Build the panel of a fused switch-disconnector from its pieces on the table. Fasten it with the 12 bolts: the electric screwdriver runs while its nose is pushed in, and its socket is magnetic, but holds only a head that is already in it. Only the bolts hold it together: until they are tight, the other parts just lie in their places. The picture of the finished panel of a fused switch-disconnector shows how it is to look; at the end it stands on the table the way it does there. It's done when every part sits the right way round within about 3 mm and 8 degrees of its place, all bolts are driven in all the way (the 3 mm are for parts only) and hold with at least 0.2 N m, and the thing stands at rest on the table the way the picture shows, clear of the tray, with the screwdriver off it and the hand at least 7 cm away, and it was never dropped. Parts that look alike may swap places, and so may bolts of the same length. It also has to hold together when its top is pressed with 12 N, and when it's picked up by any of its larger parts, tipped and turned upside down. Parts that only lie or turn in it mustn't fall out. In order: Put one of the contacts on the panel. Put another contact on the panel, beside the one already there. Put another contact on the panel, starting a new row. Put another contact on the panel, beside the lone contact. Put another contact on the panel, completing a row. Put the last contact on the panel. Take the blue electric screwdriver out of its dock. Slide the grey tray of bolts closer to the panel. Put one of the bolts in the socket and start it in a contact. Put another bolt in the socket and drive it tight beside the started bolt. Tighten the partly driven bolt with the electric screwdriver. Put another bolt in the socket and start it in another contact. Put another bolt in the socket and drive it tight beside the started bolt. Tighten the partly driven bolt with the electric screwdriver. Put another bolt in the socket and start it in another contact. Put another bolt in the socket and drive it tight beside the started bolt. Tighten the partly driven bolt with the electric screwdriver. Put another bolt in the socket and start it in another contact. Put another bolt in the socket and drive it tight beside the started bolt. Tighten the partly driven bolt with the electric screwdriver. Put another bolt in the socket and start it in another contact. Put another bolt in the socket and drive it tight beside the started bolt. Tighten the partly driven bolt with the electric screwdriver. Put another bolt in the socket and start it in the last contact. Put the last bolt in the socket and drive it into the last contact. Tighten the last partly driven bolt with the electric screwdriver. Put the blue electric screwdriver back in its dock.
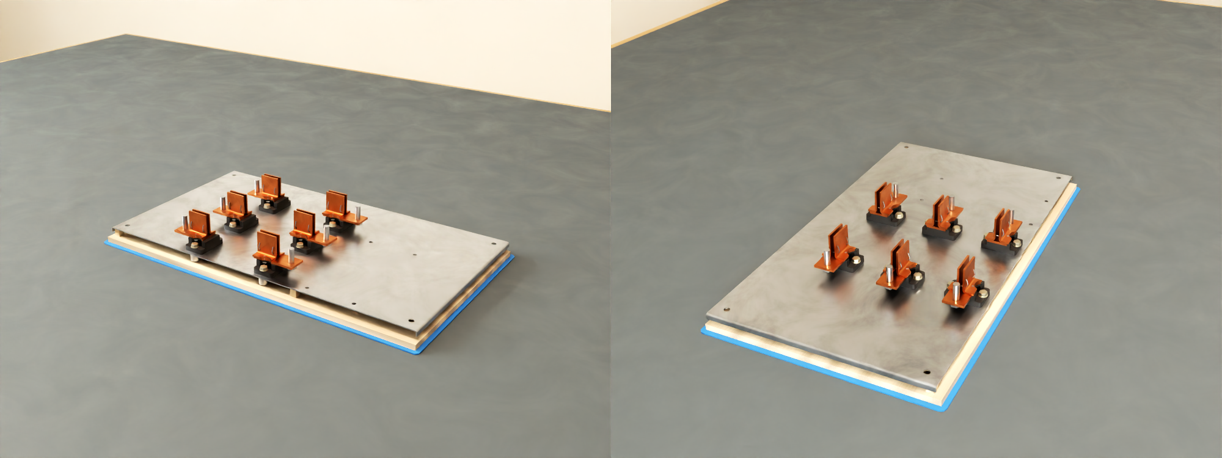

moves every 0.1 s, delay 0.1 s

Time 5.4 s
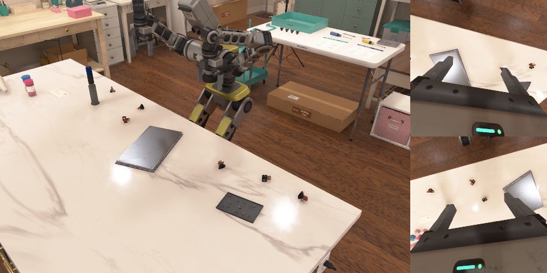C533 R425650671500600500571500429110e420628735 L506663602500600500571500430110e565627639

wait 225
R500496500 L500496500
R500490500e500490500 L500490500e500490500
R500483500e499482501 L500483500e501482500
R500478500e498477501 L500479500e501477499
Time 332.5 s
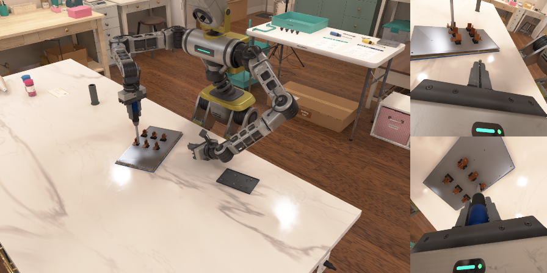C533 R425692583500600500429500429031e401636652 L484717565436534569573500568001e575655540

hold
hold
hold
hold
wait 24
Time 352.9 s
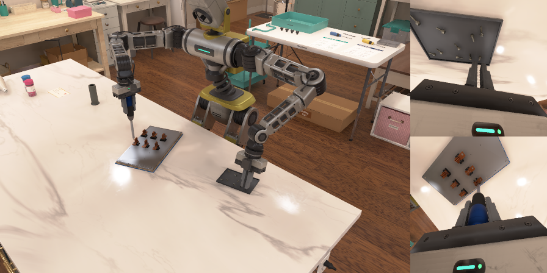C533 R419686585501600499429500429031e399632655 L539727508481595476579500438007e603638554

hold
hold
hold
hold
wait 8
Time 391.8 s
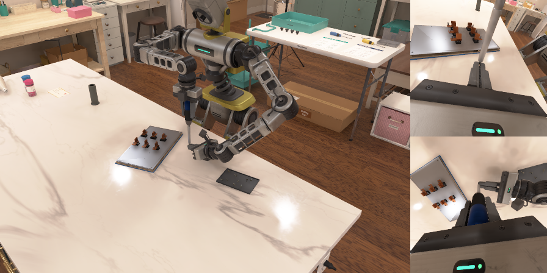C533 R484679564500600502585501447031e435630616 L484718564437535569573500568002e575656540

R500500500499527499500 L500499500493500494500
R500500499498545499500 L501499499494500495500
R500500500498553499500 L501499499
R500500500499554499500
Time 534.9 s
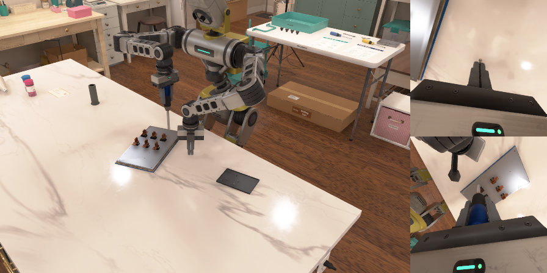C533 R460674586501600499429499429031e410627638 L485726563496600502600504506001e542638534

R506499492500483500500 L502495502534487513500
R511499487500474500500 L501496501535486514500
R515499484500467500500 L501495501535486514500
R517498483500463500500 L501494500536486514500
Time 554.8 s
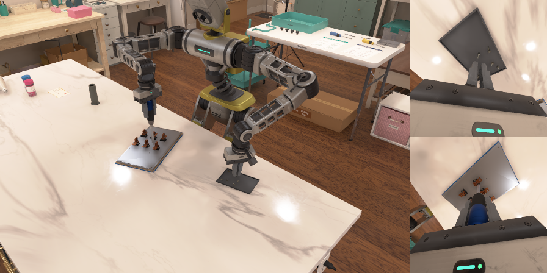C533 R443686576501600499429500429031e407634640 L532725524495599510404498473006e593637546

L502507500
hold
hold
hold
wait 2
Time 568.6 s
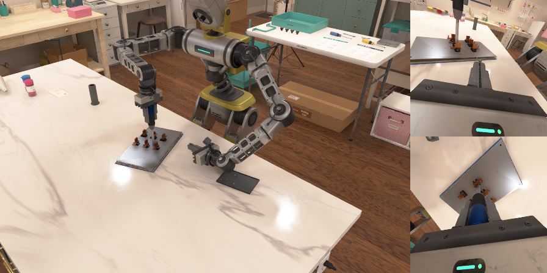C533 R443692576501600499429500429031e407637640 L484717565433513573573500568001e575666544

hold
R500501500
hold
R500500500
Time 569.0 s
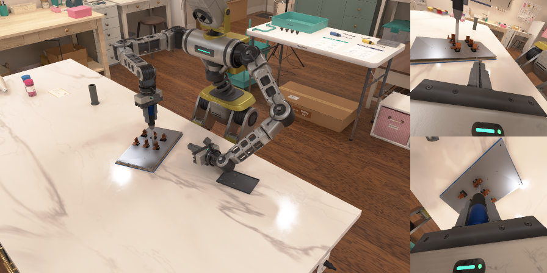C533 R443692577501600499429500429031e407637640 L484717565433513573573500568001e575666544

hold
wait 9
R500503500
R500504500
R500505501
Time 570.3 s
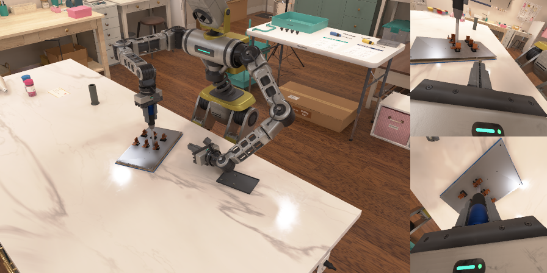C533 R443692577501600499429500429031e407637640 L484717565433513573573500568001e575666544

R500505501
hold
hold
R501504500
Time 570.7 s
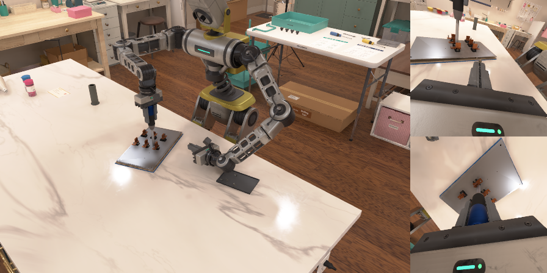C533 R443693577501600498429499429031e407637641 L484717565433513573573500568001e575666544

R500504500
hold
R500504501
hold
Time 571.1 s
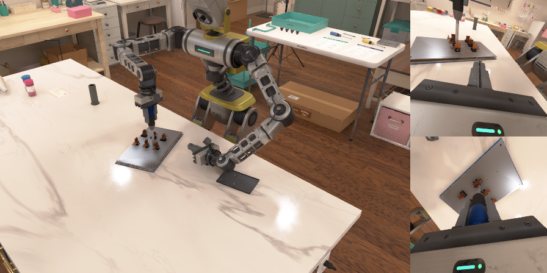C533 R443693577501600498429500429031e407637641 L484717565433513573573500568001e575666544

hold
hold
hold
hold
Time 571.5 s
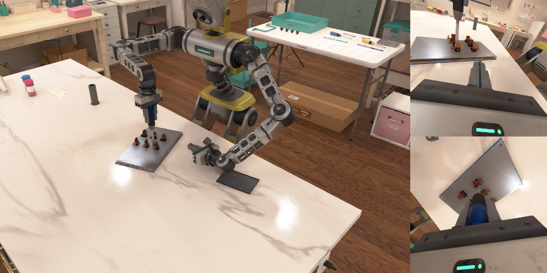C533 R443693577501600498429499429031e407637641 L484717565433513573573500568001e575666544

hold
R501504500
hold
hold
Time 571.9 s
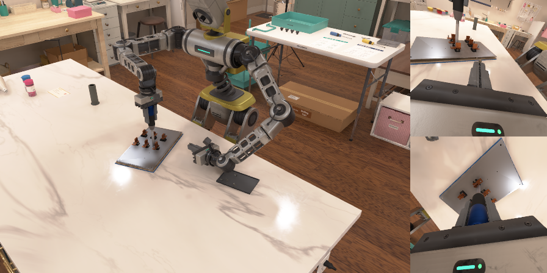C533 R443693577501600498429499429031e407637641 L484717565433513573573500568001e575666544

R500504500
hold
R500504500
R500504500
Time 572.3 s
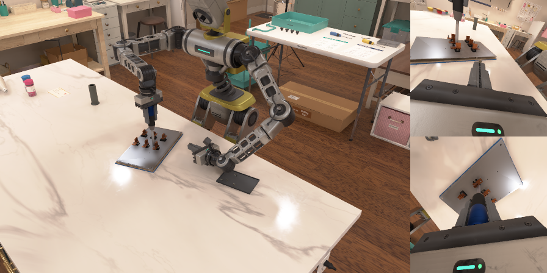C533 R443693577501600498429500429031e407638641 L484717565433513573573500568001e575666544

hold
hold
hold
R501504500
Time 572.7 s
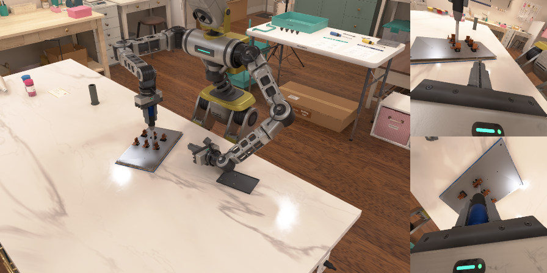C533 R443693577501600499429500429031e407638641 L484717565433513573573500568001e575666544

hold
hold
R500503500
hold
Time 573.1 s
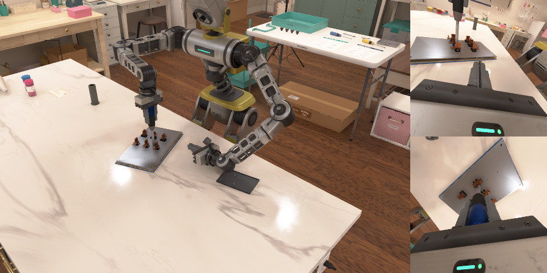C533 R443693577501600499430499429031e407638640 L484717565433513573573500568001e575666544

R500502500
R500501500
R500499500
R501499500
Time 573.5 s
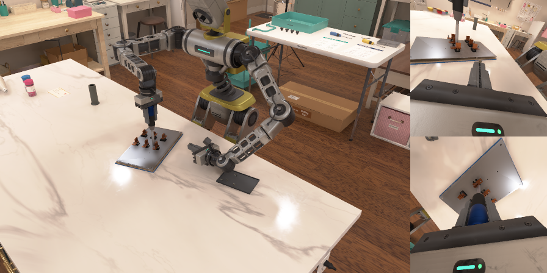C533 R443693577501600499429500429031e407638640 L484717565433513573573500568001e575666544

R501499500
hold
hold
hold
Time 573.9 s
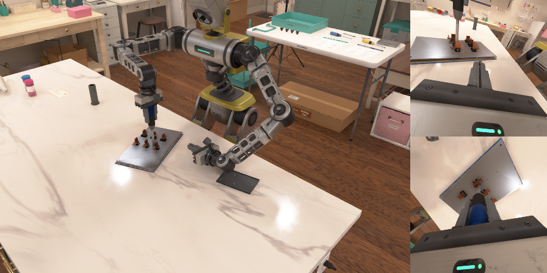C533 R443693577501600499429500429031e407637640 L484717565433513573573499568001e575666544

hold
hold
hold
L500500500
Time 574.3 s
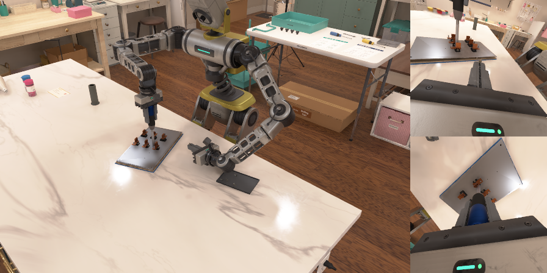C533 R443693577501600499429500429031e407637640 L484717565433513573573499568001e575666544

hold
hold
R500495500
R500488500
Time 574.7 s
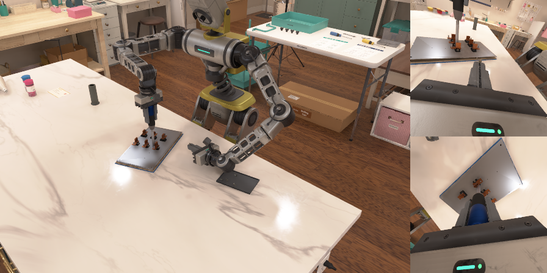C533 R443693577501600499429500429031e407637640 L484717565433513573573499568001e575666544

R502478499
R505474497
R510484495
R516502494
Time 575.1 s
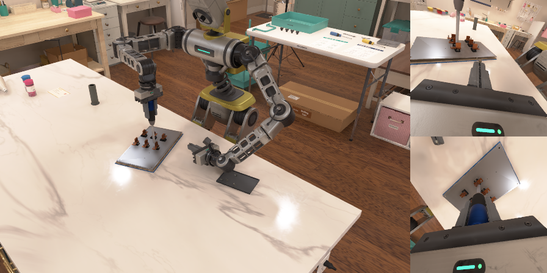C533 R444685576501600499429500430031e408634640 L484717565433513573573499568001e575666544

R514514495
R506515498
R501511500
R500507501
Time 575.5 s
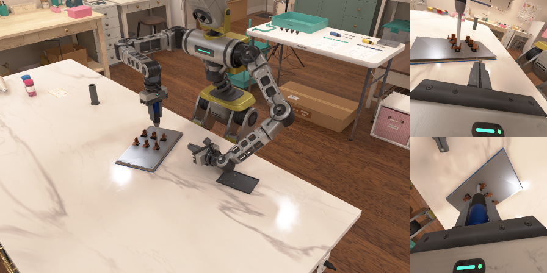C533 R449688574501600499429500429031e410635636 L484717565433513573573499568001e575666544

R500503501
R500501500
R500501500
R500501500
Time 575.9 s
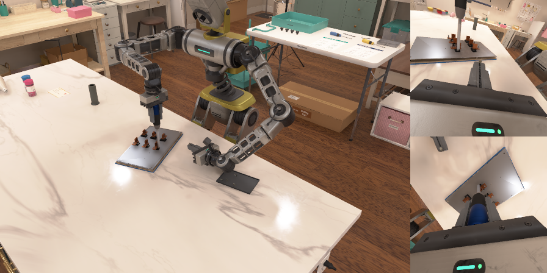C533 R449691574501600499429500430031e410636637 L484717565433513573573499568001e575666544

hold
R499500500
hold
R498500500
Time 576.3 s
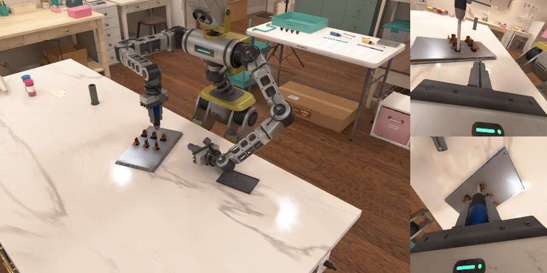C533 R449691574501600499429500429031e410637637 L484717565433513573573499568001e575666544

R499501501
R500502501
R501502501
R501501500
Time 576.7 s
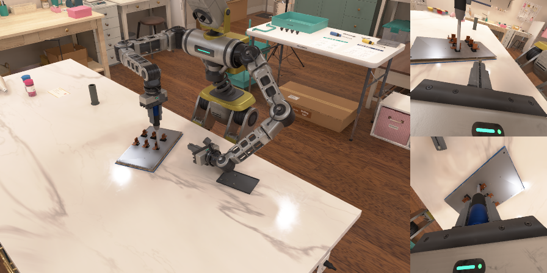C533 R448692575501600499429500430031e410637637 L484717565433513573573499568001e575666544

R500502500
hold
hold
hold
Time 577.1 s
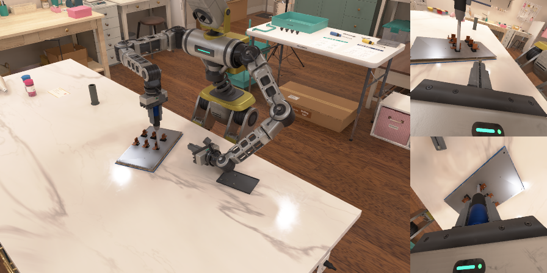C533 R448692575501600499429500429031e410637637 L484717565433513573573500568001e575666544

R500502501
hold
R500501501
R500500500
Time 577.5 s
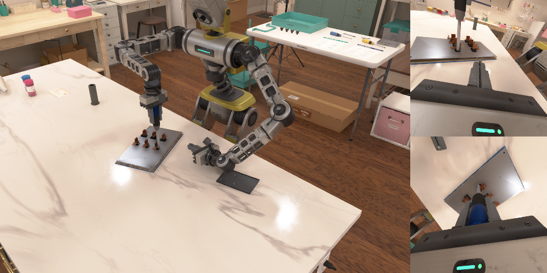C533 R448692575501600498429500430031e410637637 L484717565433513573573499568001e574666544

hold
hold
hold
hold
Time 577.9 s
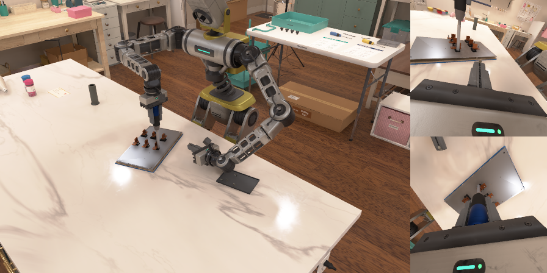C533 R448692575501600498429500430031e410637637 L484717565433513573573499568001e575666544

hold
hold
hold
hold
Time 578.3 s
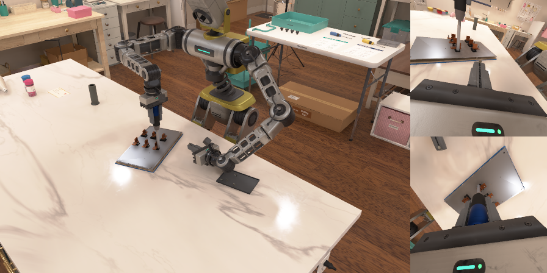C533 R448692575501600498429500430031e410637637 L484717565433513573573499568001e575666544

hold
R500502501
R500503500
R500505500
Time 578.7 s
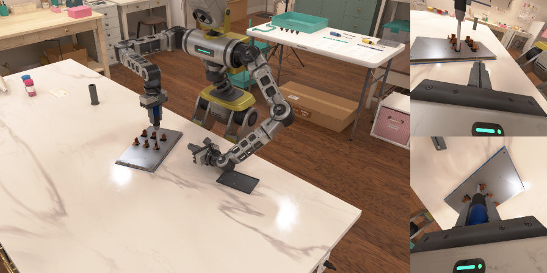C533 R448692575501600498429500429031e410637637 L484717565433513573573499568001e575666544

hold
R500504500
hold
R500504501
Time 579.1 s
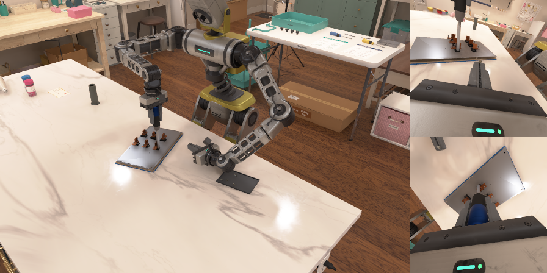C533 R448692575501600498429500429031e410637637 L484717565433513573573500568001e574666544

hold
hold
R500504500
hold
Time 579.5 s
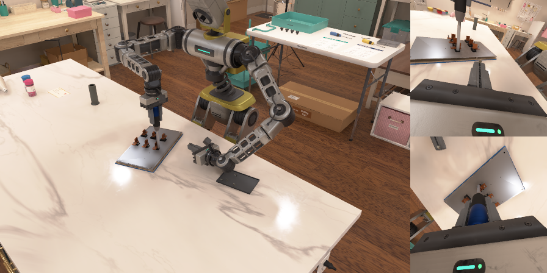C533 R448693575501600498429499429031e410637637 L484717565433513573573500568001e574666544

R500504500
R500504500
hold
R500504500
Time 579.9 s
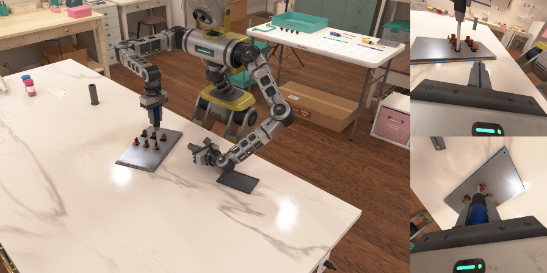C533 R448693575501600498429500429031e410638637 L484717565433513573573500568001e574666544

hold
hold
hold
hold
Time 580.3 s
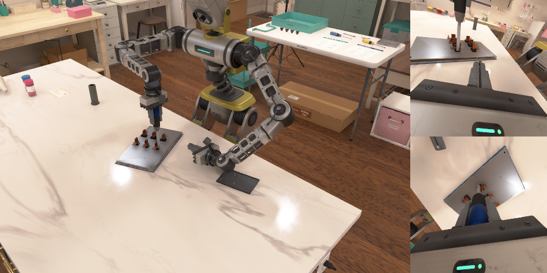C533 R448693575501600499429500429031e410638637 L484717565433513573573500568001e574666544

R501504501
hold
hold
hold
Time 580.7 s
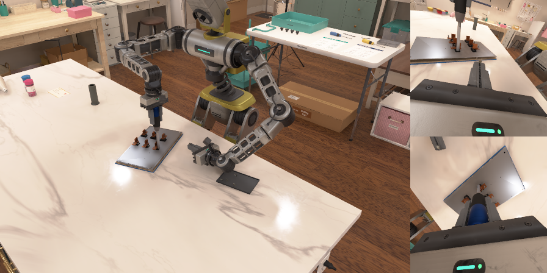C533 R449693575501600498429499430031e410638637 L484717565433513573573500568001e575666544

R500504500
R500505500
hold
hold
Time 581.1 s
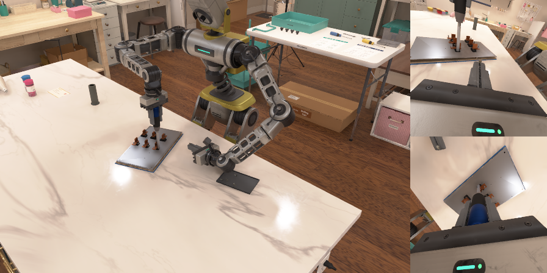C533 R449693575501600498429499430031e410638637 L484717565433513573573500568001e575666544

R500503500
R500501500
R501500500
R501500500
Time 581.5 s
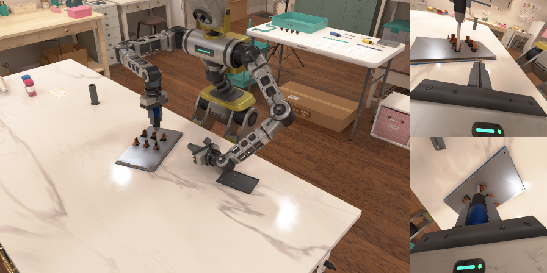C533 R449693575501600499429500429031e410638637 L484717565433513573573500568001e575666544

R501500499
hold
hold
R500501500
